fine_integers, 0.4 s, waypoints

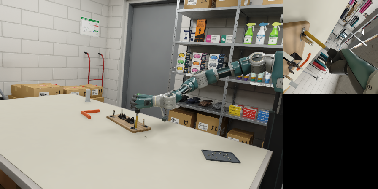R 538 -696 149, -18 -98 -11, 98 -17 -10, 0, tips 35 64 103, 20 38 67, 6 36 67, -9 33 63, -22 31 60. Base. Camera 1483 64 420, -79 -58 -18, -60 79 9
53763,-69635,14897,13876,12770,-13530,0,3495,6402,10258,1991,3772,6738,562,3625,6749,-932,3271,6262,-2203,3143,5972,0,0,0

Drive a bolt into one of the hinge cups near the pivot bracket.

53762,-69689,14396,13908,12808,-13505,0,3438,6538,10173,2052,4590,5549,548,4419,6133,-1032,4371,5462,-2106,3953,4687,-1,-1,0
